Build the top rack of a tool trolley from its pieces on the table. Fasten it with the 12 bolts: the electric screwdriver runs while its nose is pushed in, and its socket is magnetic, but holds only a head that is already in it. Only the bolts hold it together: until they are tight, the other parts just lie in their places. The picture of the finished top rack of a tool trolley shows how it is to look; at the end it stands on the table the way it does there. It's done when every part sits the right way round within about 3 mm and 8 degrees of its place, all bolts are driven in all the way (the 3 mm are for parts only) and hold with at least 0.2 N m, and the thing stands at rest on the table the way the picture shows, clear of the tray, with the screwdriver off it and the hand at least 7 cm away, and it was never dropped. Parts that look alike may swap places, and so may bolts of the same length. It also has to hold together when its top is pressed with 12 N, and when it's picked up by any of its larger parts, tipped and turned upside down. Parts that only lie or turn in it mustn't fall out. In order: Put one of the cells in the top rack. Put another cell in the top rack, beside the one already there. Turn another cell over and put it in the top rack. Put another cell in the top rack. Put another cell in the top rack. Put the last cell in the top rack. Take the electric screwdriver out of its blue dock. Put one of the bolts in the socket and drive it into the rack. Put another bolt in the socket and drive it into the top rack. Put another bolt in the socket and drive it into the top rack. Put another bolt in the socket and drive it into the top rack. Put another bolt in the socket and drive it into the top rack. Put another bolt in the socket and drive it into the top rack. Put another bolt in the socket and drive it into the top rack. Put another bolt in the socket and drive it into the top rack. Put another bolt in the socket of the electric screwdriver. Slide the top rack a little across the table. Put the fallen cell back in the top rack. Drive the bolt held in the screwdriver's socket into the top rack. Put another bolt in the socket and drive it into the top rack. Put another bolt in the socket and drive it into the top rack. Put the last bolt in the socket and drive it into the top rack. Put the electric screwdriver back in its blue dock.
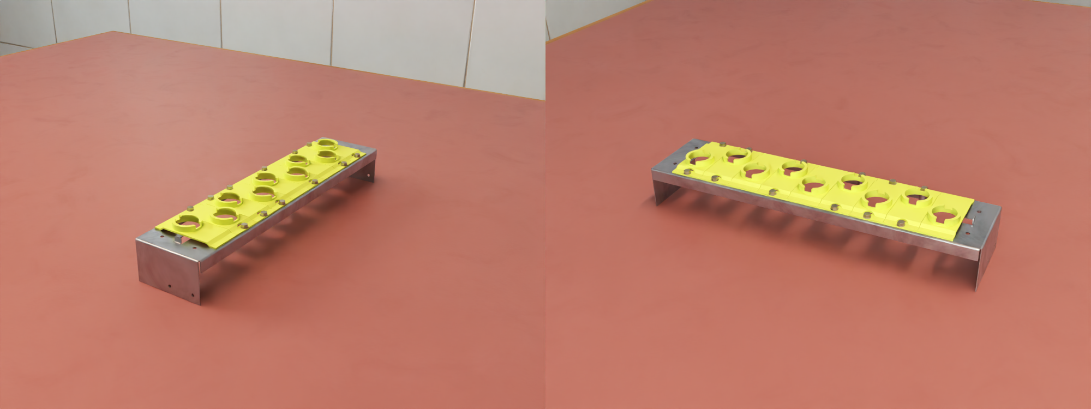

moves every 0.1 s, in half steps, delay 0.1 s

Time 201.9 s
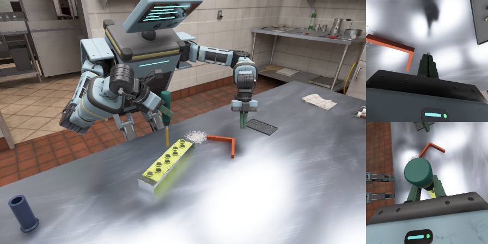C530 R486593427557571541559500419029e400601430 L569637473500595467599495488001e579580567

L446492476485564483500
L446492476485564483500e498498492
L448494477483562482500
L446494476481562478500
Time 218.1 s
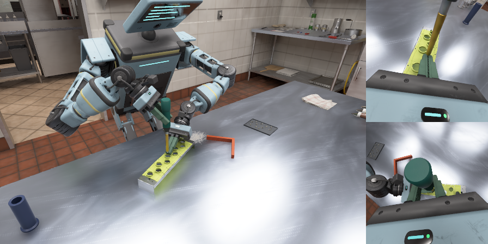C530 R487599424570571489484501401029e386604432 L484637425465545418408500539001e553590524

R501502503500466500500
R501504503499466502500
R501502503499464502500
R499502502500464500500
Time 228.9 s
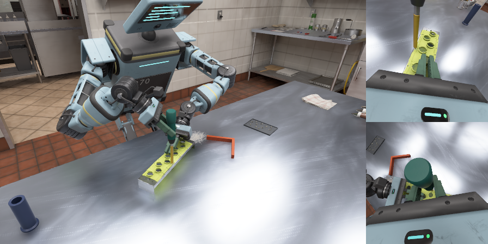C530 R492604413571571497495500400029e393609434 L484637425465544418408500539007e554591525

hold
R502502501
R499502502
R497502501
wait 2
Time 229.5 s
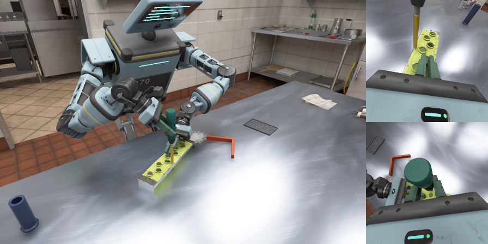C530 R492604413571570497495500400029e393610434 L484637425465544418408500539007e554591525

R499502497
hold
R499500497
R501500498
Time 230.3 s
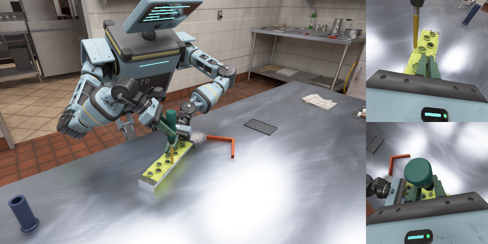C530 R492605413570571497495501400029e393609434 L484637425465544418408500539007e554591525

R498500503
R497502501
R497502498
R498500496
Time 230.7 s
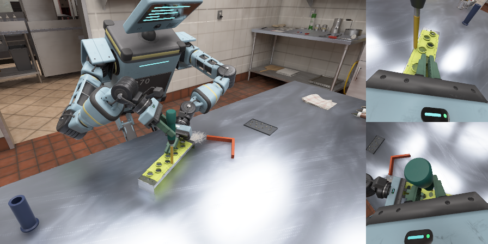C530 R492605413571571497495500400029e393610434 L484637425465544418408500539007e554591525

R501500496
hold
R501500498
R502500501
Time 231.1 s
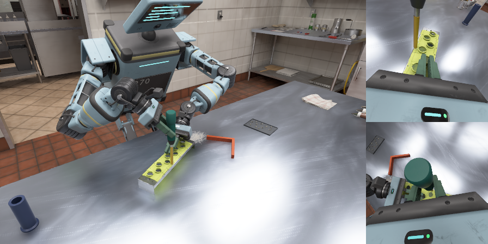C530 R492605413571571497495501400029e393610434 L484637425465544418408500539007e554591525

hold
R500502500
hold
hold
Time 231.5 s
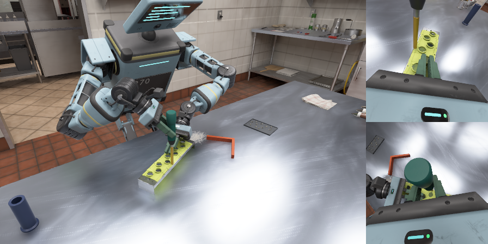C530 R492605413571571497495500400029e393610434 L484637425465544418408500539007e554591525

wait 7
R498502499
R498506499
R499508497
R501510498
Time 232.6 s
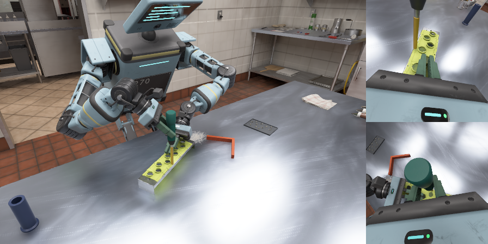C530 R492605413571570497495501400029e392610434 L484637425465544418408500539007e554591525

R501510498
R501510498
hold
R501510498
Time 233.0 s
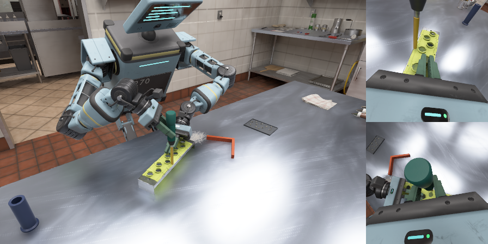C530 R492606413571570497495500400029e392610434 L484637425465544418408500539007e554591525

R501512498
hold
hold
hold
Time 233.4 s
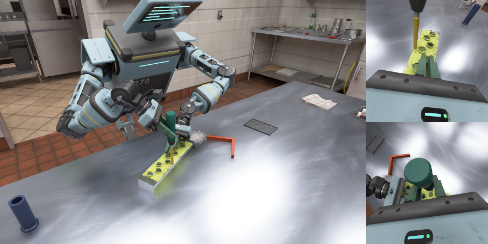C530 R492606413571570497495500400029e392610435 L484637425465544418408500539007e554591525

hold
hold
R501512498
hold
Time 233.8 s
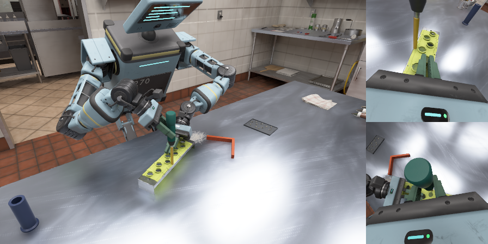C530 R492606413571570497495500400029e392611435 L484637425465544418408500539007e554591525

hold
hold
hold
hold
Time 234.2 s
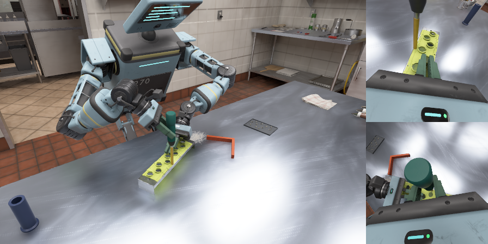C530 R492606413571570497495500400029e392611435 L484637425465544418408500539007e554591525

R499512497
hold
hold
hold
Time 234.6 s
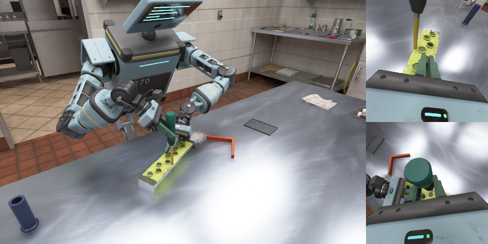C530 R492606413571570497495500400029e392611435 L484637425465544418408500539007e554591525

R501512498
hold
hold
hold
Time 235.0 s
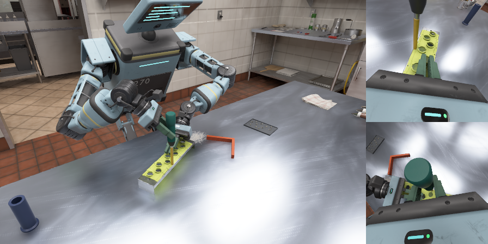C530 R492607413571570497495500400029e392611435 L484637425465544418408500539007e554591525

R501512498
hold
hold
hold
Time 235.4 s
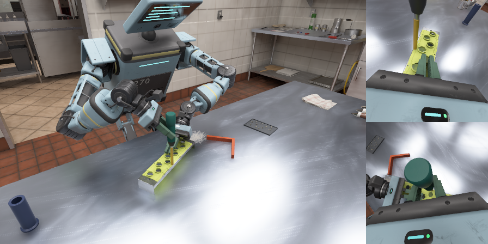C530 R492607413571570497495500400029e392611435 L484637425465544418408500539007e554591525

R501512498
hold
hold
R501512498499502502500
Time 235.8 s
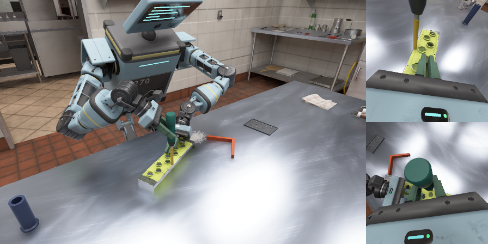C530 R492607413571570497496500400029e392611435 L484637425465544418408500539007e554591525

hold
hold
hold
hold
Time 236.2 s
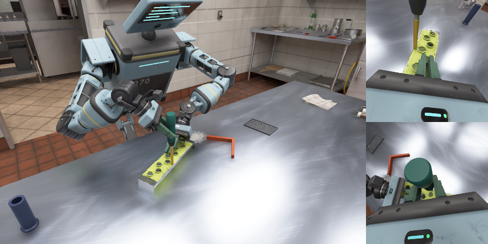C530 R492607413571570496495500400029e392611435 L484637425465544418408500539007e554591525

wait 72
R502510497
R502508497
R499502497
R499498497
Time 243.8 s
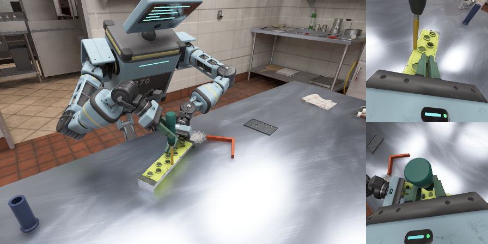C530 R492607413571570497495500400029e392611435 L484637425465544418408500539007e554591525

R501492498
R501484498
R499468497
R498458499 L503510502
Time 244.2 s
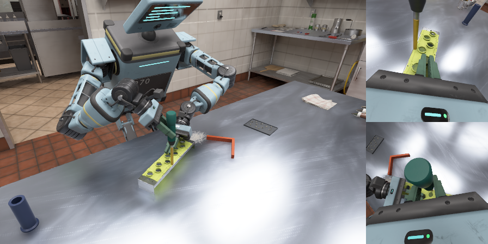C530 R492605413571571497495500400029e393610434 L484637425465544418408500539007e554591525

R500462500 L502506504
R500466500 L502500504
R500474500 L507488512
R500482500 L510474521
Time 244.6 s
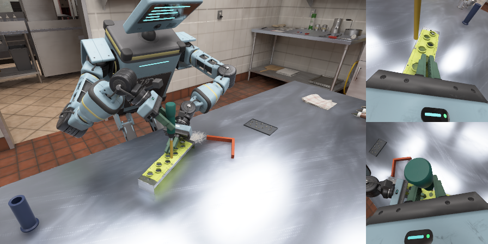C530 R492597413571571496495500400029e395606432 L484637425465545418408500539007e554590525

L513464531
L518462538502500501500
L533460544508498503500
L549460549514496504500
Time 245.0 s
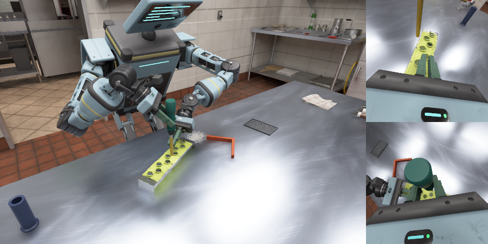C530 R492595413571571496495500400029e396604431 L488630431465546418408500539007e560584529

L566464549522492507500
L575468546528492509500
L577472539529492510500
L577474537529490510500e498378535
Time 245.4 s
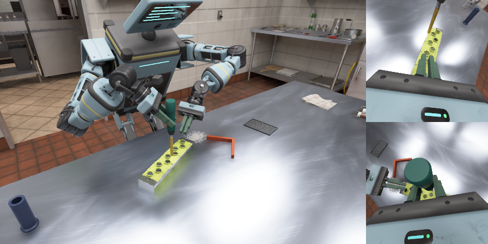C530 R492595413571571496495500400029e396605431 L501622442467556424406490534007e568565538

L564478531523490508500
L547484519517492504500
L534492513515494503500e466420501
L533488512512494503500e475442505
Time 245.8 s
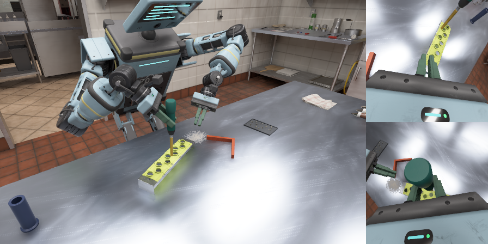C530 R492595413571571496495500400029e395604432 L515618449468566432405479524007e566543544

L533490512511494502500
L532490514511496502500e521512526
L547496524518492505500e542544542
L567494533524488507500e553564557
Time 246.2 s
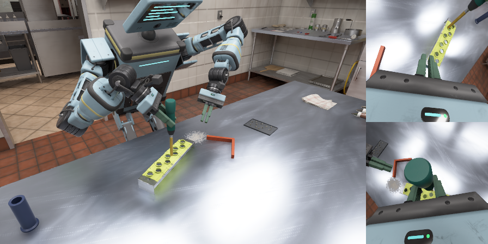C530 R492595413571571496495500400029e395604432 L522615451469571437405475519007e565537547

L584500544531484508500e548568558
L592506549534482506500
L595512549535482504500
L596510547534482503500
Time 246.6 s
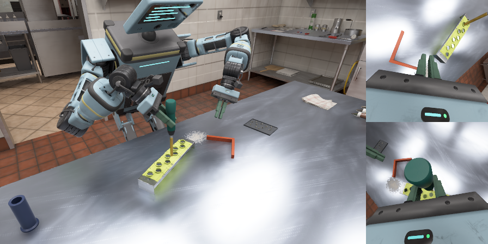C530 R492595413571571496495500400029e396605431 L540616460472582451405468501007e575549559

L596512550534480503500
L596510550532478502500
L592514547532478499500
L585520545532480499500
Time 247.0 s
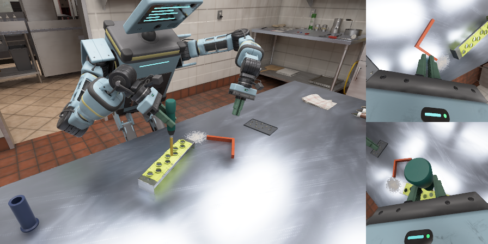C530 R492595413571571496495500400029e396605431 L561618471475592469408468479007e577552564

L585528542530480498500
L588536542529480496500
L587542543529480496500
L585544542529480496500
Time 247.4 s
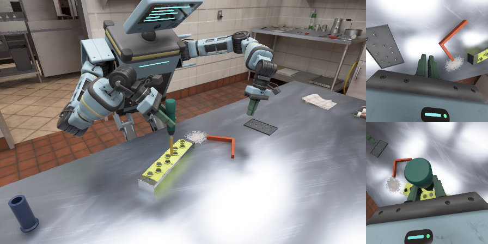C530 R492595413571571496495500400029e396605431 L580624481479597487412476458007e577555562

L585548542529480493500
L583550541527480492500
L575548536524482492500
L560548528519486493500
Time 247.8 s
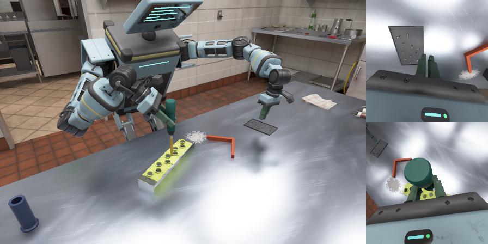C530 R492595413571571496495500400029e396605431 L599634490484598505419490442007e576562555

L541548518513490494500
L526546512508494496500
L513536506504498498500
L503524502
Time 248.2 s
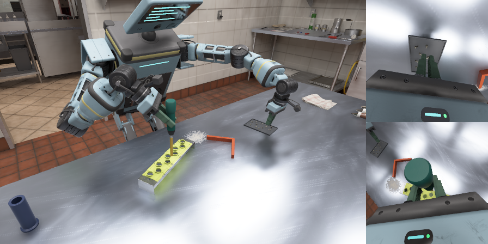C530 R492595413571571496495500400029e396605431 L609644495486598515425499434007e573571548

L500512500
hold
hold
hold
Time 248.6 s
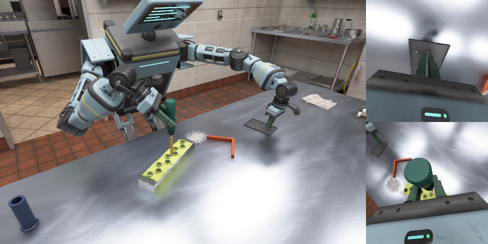C530 R492595413571571496495500400029e396605431 L609648495486598516425500434007e573573547

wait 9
L500502500
L499506502
L498510503
L501514503500502500500
L502512501
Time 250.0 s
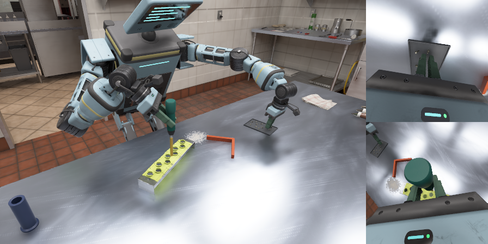C530 R492595413571571496495500400029e396605431 L609649496486598516425500434007e573574547

L501508498
L500504500
hold
hold
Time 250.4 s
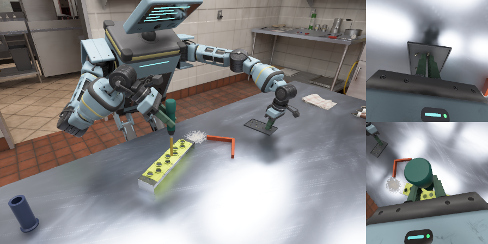C530 R492595413571571496495500400029e396605431 L609651495486598516424500435007e573575546

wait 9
L500502500
L500502500500500500503
L500502500500500500503
L500502500500500500497
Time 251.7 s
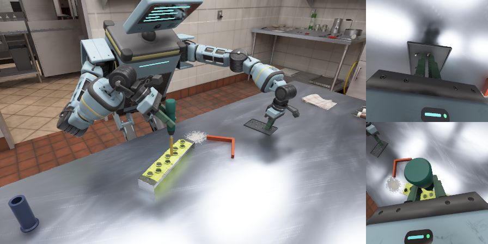C530 R492595413571571496495500400029e396605431 L609651496486598516424500435010e573575546

hold
hold
hold
hold
L500502500500500500495
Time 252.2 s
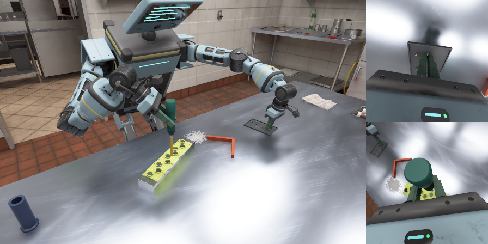C530 R492595413571571496495500400029e396605431 L609651496486598516424500435004e573575546

hold
hold
hold
hold
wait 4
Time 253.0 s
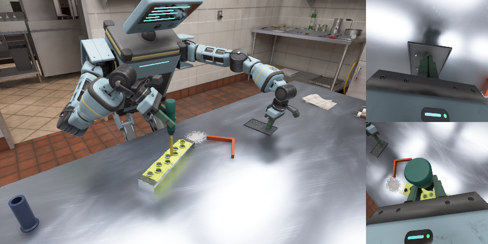C530 R492595413571571496495500400029e396605431 L609651496486598516424500435002e573575546

hold
hold
hold
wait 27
R498498503502506501500 L498494499
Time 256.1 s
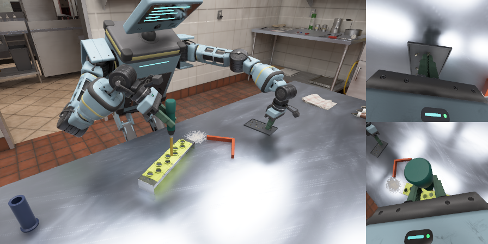C530 R492595413571571496495500400029e396605431 L609651496486598516424500435002e573575546

R497498508502514501500 L496484499
R493498514501528503500 L492468497497502501500
R487500523501540506500 L483458493494504501500
R484498528501552503500 L463460483488508504500
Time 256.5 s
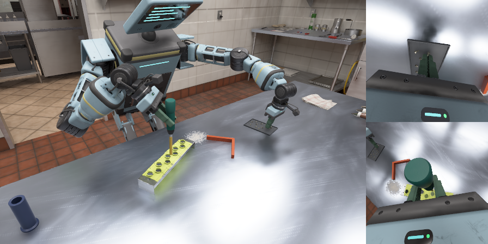C530 R491595414569572489483501401029e395605432 L608647495486598515424499435002e574573548

R482498531500560500500 L442468471481514507500
R484498528498554499500 L422480462474518507500e514476543
R486498522498542496500e526506505 L407486455469522506500
R490498515498528496500 L401490453468524508500e510492536
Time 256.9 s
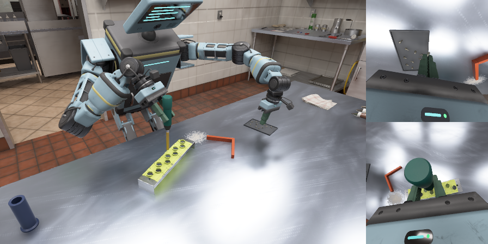C530 R488595420558572462445500416029e398605432 L596640489484599503418489444002e577566557

R494502508498516499500 L400494455468524508500
R498492503498508499500 L405484448465522506500e506496521
L404494453466522504500
L404488453466522501500
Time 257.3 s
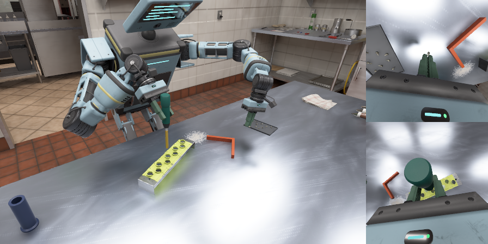C530 R486595422553571453433500426029e401606433 L575638479479596483410474464002e579565563

L404486453467522499500e500502500
R500500500 L404488453467522499500
L402488452465522498500e497504486
Re496500502 L401490453465520496500
